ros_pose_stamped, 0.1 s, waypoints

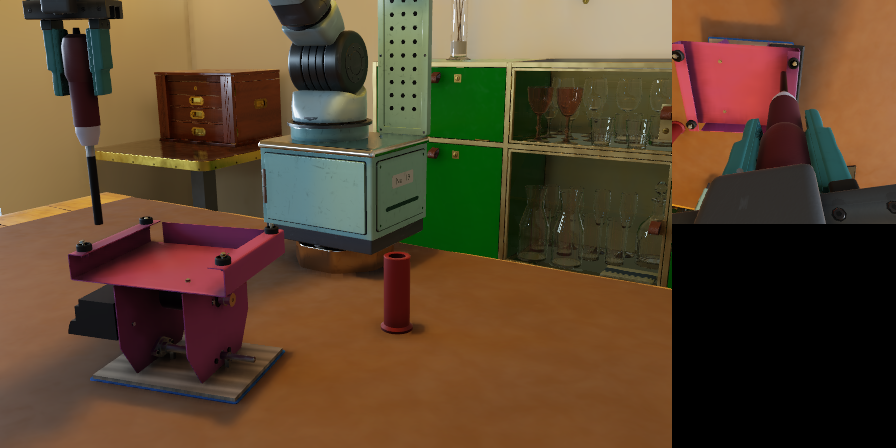R 572 28 374, 0 0 -100, 51 -86 0, 36. Camera 1062 734 417, -79 -56 -26, -57 82 -2
pose: {position: {x: 0.5724, y: 0.0282, z: 0.3744}, orientation: {x: 0.965, y: 0.263, z: -0.002, w: 0.000}}
gripper: {position: 0.0364}

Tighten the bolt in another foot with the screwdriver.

pose: {position: {x: 0.5772, y: 0.0304, z: 0.3724}, orientation: {x: 0.965, y: 0.263, z: -0.003, w: -0.001}}
gripper: {position: 0.0269}
